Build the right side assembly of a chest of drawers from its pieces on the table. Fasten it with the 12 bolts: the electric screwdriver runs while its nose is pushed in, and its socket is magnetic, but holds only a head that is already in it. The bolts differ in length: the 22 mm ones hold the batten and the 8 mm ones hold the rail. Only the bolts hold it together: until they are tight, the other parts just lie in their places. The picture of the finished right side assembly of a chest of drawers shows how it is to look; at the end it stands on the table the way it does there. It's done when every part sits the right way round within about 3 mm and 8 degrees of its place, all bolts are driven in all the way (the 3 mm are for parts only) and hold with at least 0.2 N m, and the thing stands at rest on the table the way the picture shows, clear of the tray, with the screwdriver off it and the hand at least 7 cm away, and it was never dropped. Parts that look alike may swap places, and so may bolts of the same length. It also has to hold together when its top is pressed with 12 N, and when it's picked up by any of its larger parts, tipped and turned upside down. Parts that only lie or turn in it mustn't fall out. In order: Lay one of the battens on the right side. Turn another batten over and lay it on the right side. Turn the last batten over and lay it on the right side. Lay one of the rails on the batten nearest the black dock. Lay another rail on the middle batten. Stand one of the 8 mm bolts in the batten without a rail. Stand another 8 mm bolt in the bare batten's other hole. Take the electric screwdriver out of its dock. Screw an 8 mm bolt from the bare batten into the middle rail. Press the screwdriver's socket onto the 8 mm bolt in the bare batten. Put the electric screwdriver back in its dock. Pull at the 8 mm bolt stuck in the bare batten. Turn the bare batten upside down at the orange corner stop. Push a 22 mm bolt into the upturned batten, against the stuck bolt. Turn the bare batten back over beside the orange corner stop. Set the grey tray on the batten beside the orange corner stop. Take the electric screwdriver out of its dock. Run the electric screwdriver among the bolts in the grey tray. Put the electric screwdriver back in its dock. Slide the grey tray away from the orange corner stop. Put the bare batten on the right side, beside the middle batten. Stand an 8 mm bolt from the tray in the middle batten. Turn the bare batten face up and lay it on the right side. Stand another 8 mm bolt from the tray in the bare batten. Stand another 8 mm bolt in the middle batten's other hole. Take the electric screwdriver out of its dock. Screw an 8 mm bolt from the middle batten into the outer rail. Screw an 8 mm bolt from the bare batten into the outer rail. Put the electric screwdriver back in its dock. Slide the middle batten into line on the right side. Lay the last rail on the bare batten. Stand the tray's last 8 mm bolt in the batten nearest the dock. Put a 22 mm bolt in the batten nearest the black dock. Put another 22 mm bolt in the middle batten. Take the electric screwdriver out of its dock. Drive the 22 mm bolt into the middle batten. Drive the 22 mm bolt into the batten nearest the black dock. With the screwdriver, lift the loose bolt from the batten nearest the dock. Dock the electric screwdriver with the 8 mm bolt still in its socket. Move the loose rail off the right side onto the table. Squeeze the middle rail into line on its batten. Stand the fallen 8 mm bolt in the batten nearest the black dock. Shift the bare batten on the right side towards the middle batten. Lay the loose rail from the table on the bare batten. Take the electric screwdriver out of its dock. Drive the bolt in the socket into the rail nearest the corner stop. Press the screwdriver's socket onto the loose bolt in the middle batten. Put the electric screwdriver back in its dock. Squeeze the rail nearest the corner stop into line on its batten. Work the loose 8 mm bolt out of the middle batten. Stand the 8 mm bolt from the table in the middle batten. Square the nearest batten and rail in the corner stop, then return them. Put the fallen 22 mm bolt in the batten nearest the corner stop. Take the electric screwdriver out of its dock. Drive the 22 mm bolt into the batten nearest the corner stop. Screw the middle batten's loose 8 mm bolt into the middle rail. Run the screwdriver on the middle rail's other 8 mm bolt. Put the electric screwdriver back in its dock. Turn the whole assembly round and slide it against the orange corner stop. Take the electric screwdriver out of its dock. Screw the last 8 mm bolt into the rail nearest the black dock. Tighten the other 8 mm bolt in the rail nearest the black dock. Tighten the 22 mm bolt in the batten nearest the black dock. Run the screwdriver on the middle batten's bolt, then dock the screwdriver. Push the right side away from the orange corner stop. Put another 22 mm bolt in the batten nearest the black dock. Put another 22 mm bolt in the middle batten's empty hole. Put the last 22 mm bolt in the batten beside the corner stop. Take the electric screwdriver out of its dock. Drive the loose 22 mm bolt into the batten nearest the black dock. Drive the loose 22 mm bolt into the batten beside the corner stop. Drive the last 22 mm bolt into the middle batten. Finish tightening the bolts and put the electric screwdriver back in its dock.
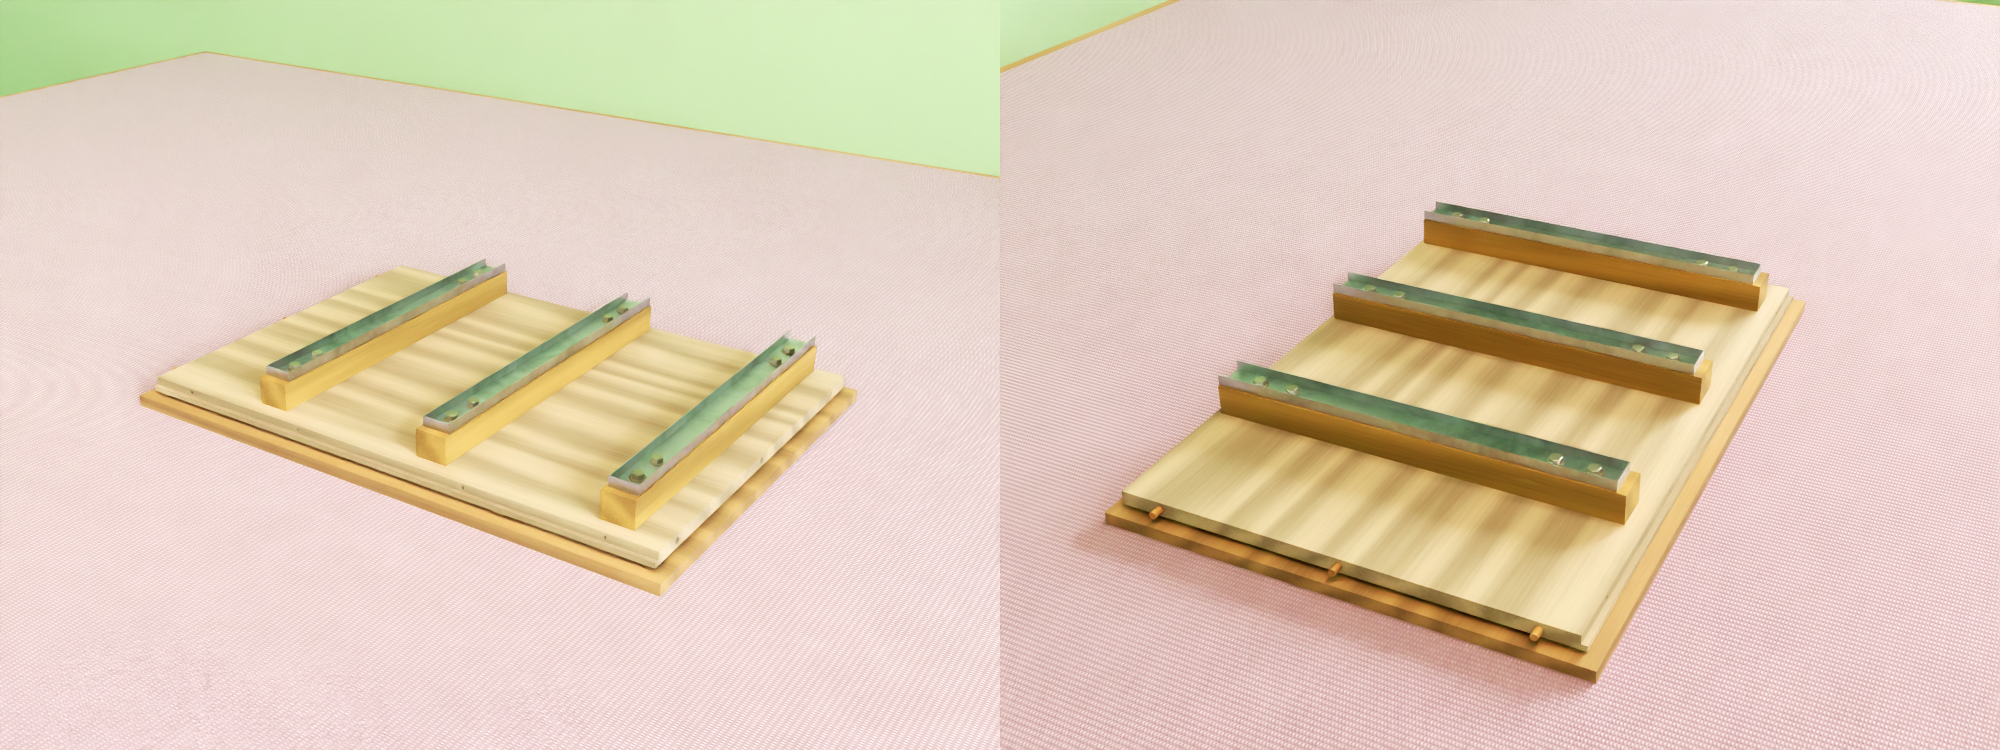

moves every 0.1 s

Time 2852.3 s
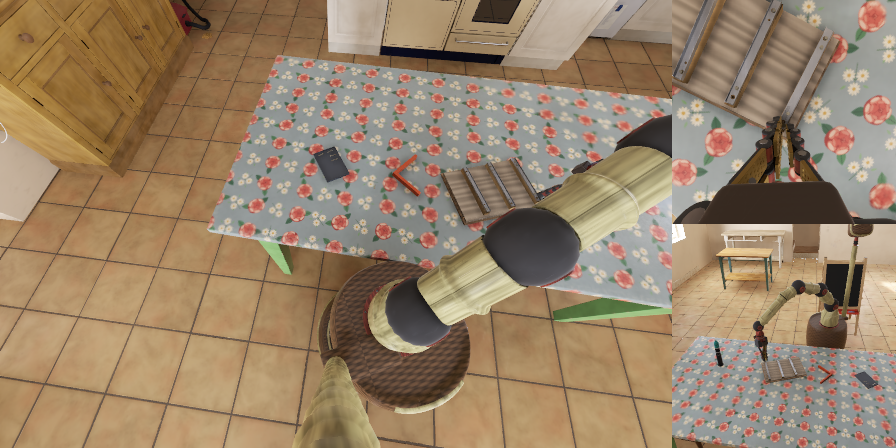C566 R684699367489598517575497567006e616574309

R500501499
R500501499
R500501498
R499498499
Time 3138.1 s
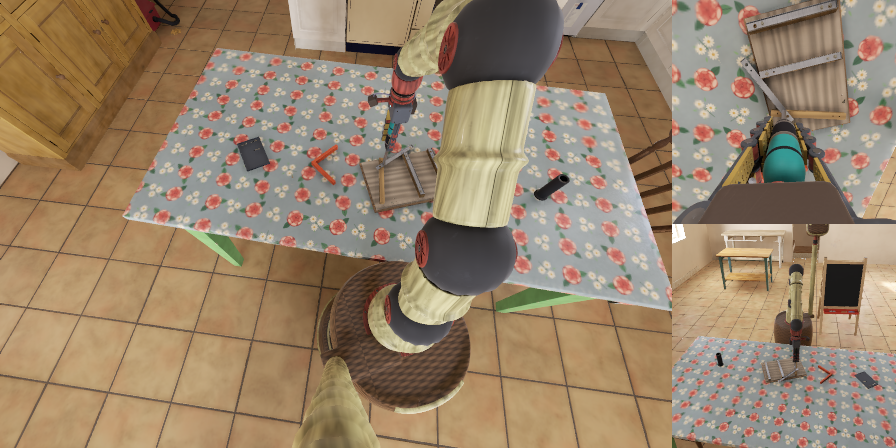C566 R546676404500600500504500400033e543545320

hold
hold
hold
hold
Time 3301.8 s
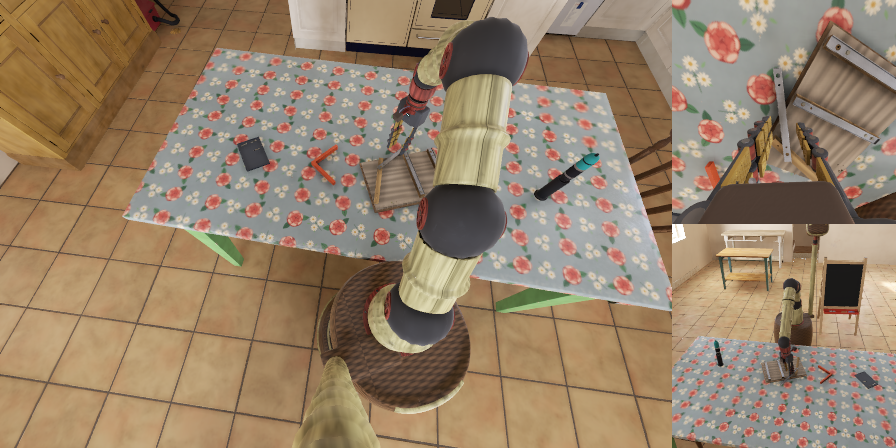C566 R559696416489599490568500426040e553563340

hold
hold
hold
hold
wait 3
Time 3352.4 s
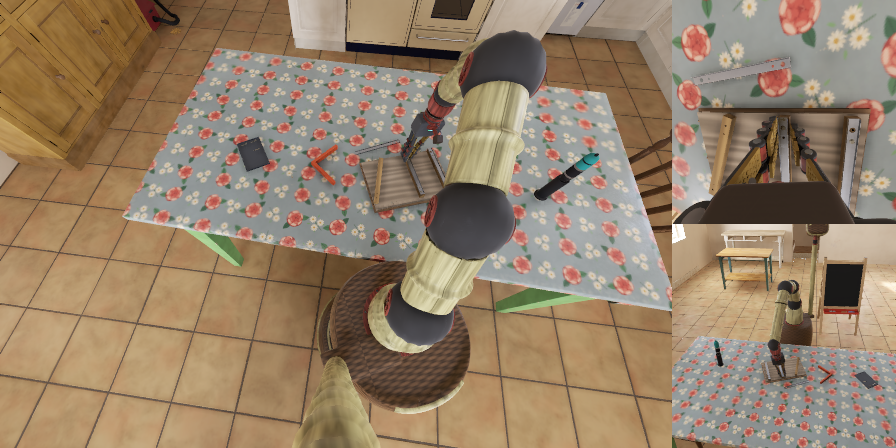C566 R570705414482598496596518522018e562567340

hold
hold
hold
hold
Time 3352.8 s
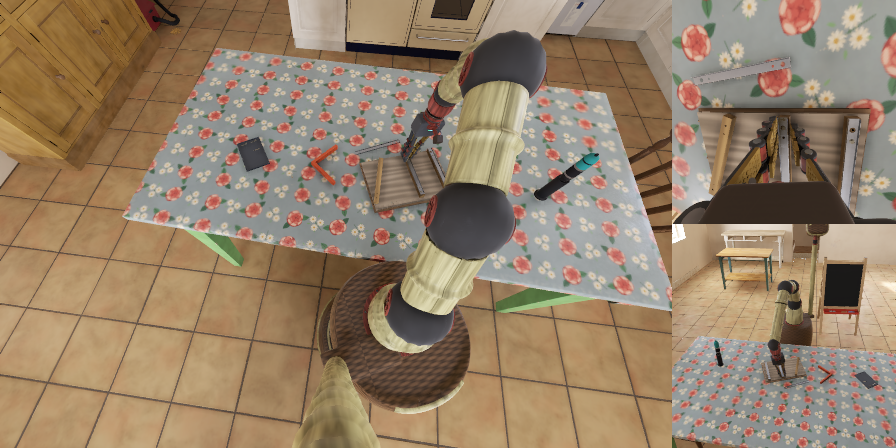C566 R570705414482598496596518522018e562567340

hold
hold
hold
hold
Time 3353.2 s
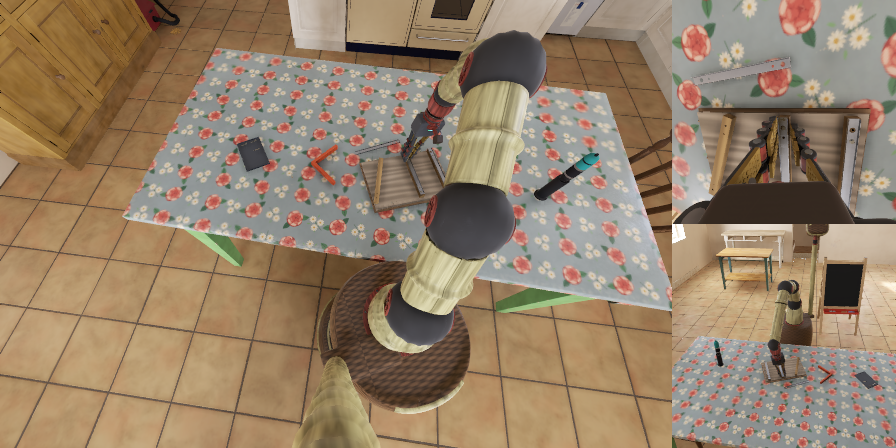C566 R570705414482598496596518522018e562567340

hold
hold
hold
hold
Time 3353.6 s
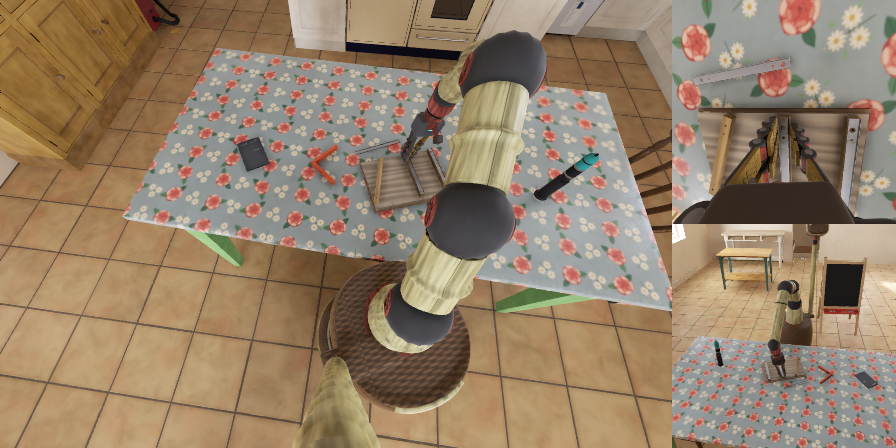C566 R570705414482598496596518522018e562567340

hold
hold
hold
hold
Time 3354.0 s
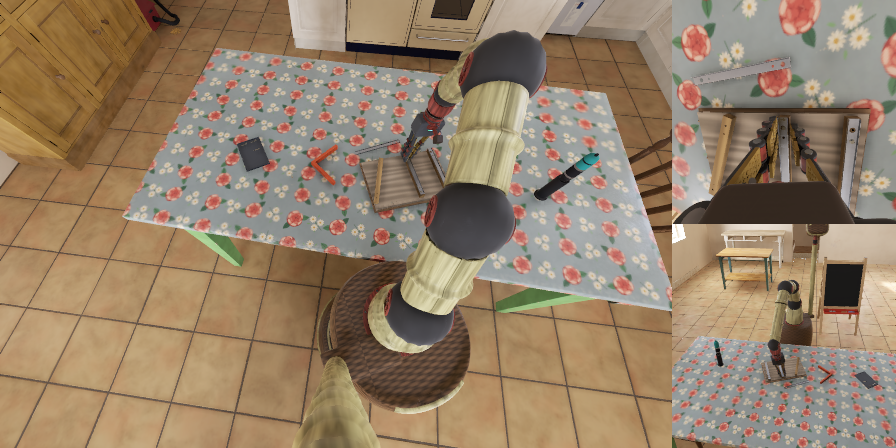C566 R570705414482598496596518522018e562567340

hold
hold
hold
hold
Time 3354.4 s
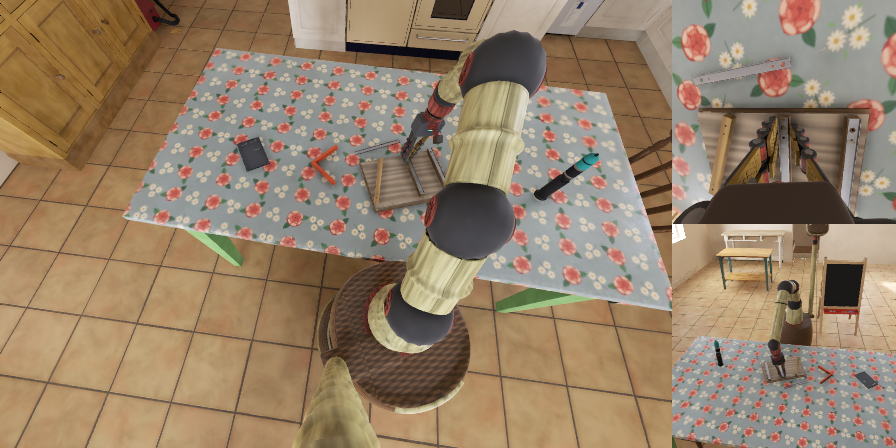C566 R570705414482598496596518522018e562567340

hold
hold
hold
hold
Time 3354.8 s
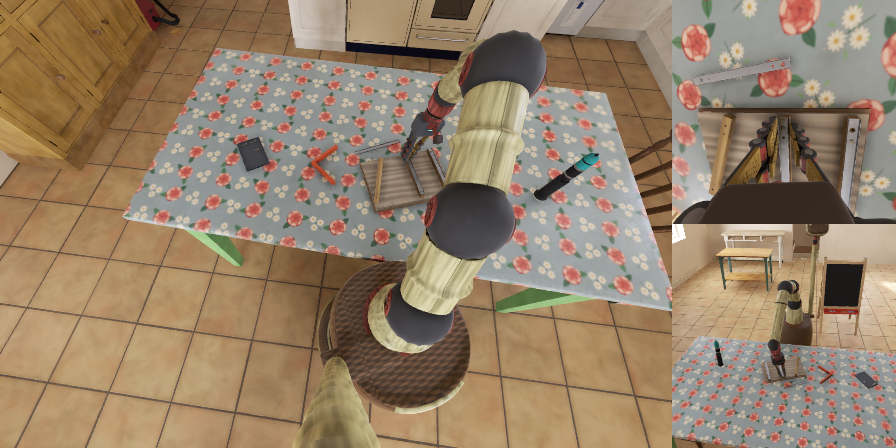C566 R570705414482598496596518522018e562567340

hold
hold
hold
hold
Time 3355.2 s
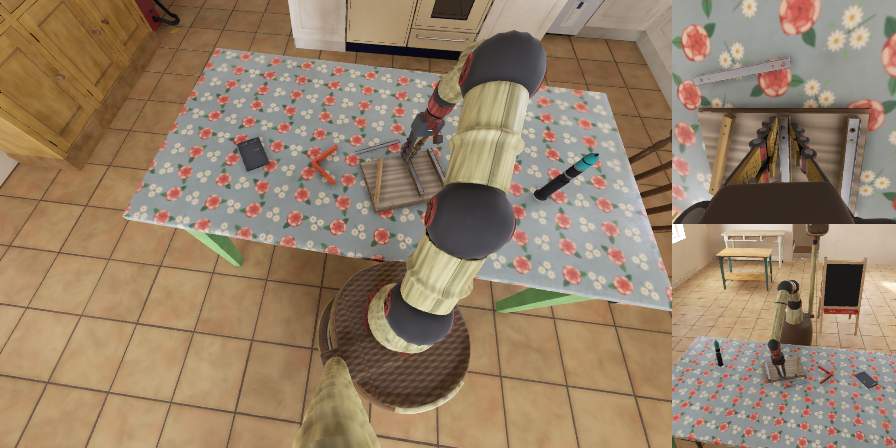C566 R570705414482598496596518522018e562567340

hold
hold
hold
hold
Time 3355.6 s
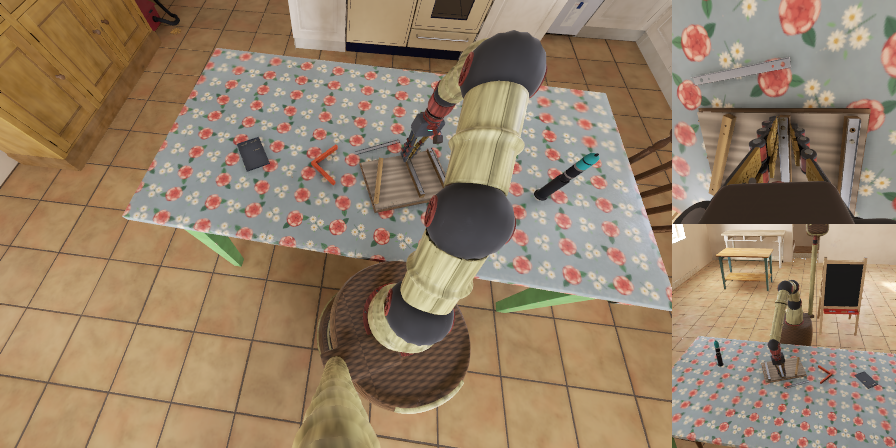C566 R570705414482598496596518522018e562567340

hold
hold
hold
hold
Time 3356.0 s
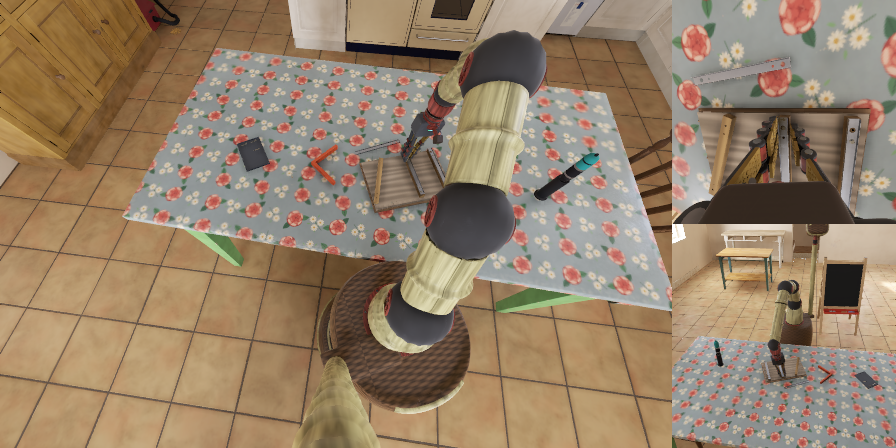C566 R570705414482598496596518522018e562567340

hold
hold
hold
hold
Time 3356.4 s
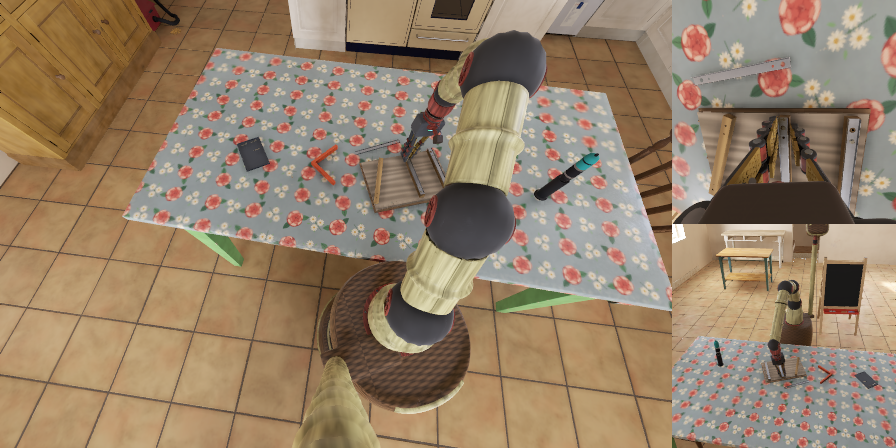C566 R570705414482598496596518522018e562567340

hold
hold
hold
hold
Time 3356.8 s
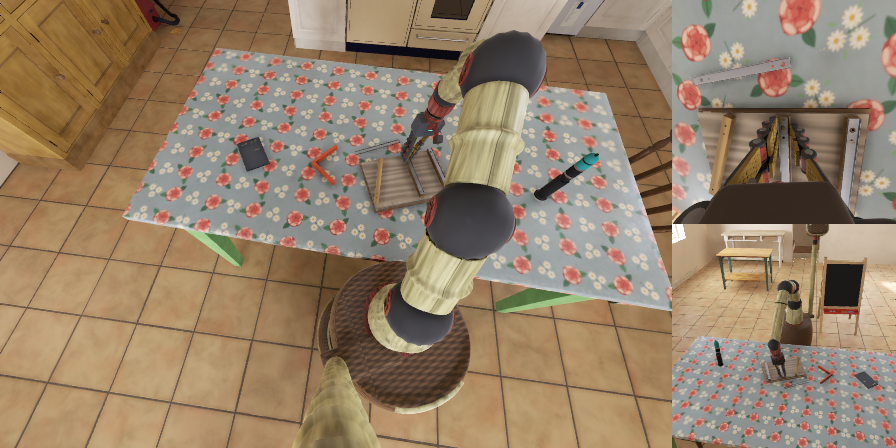C566 R570705414482598496596518522018e562567340

R499498499500500500495
R499498499500500500505
hold
hold
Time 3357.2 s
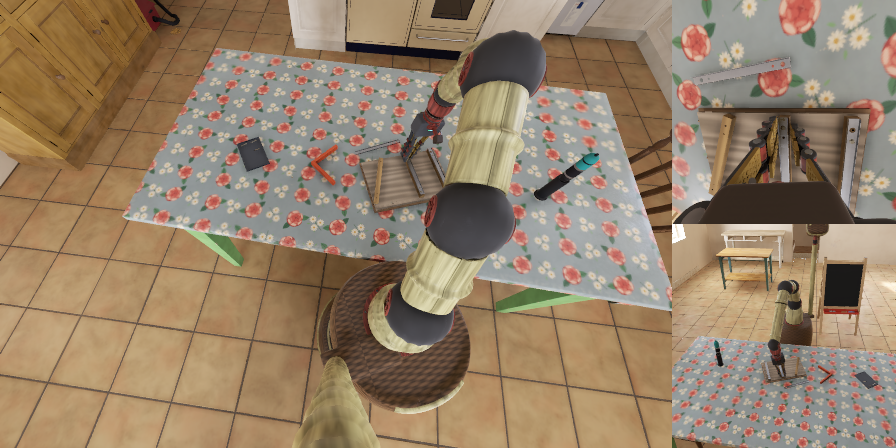C566 R570705414482598496596518522018e562567340

hold
hold
hold
hold
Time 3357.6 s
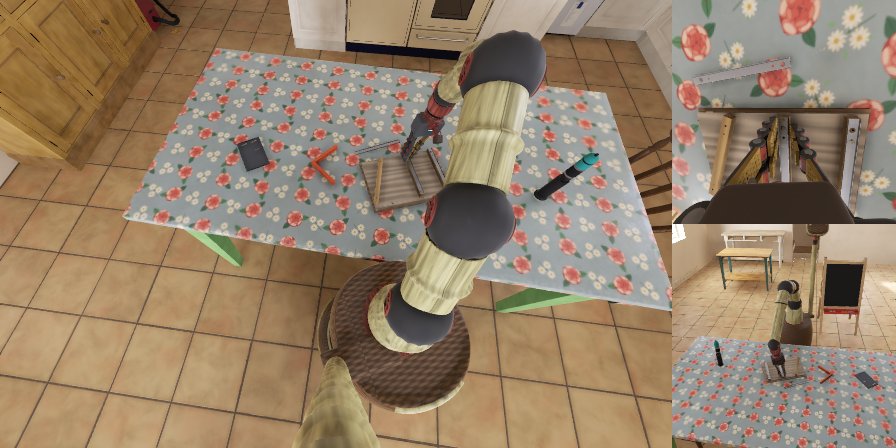C566 R570705414482598496596518522018e562567340

hold
hold
hold
hold
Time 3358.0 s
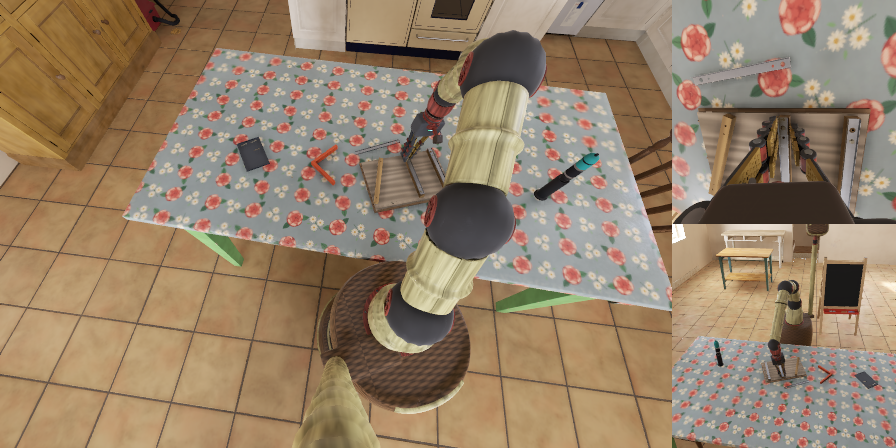C566 R570705414482598496596518522018e562567340

hold
hold
hold
hold
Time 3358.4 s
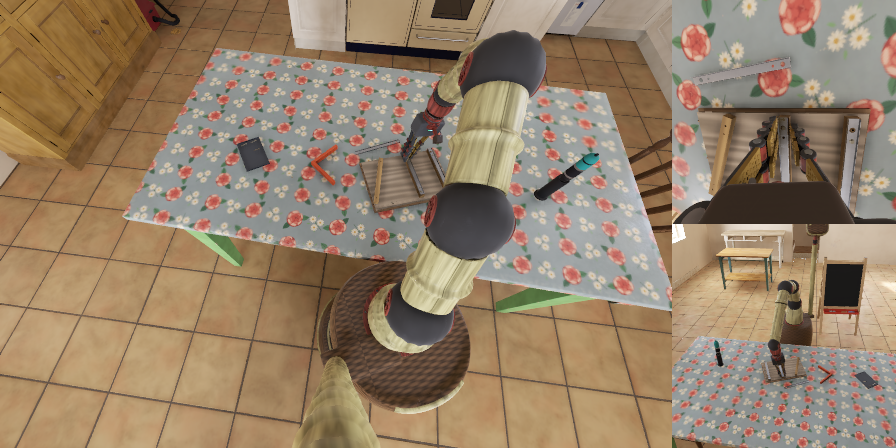C566 R570705414482598496596518522018e562567340

hold
hold
hold
hold
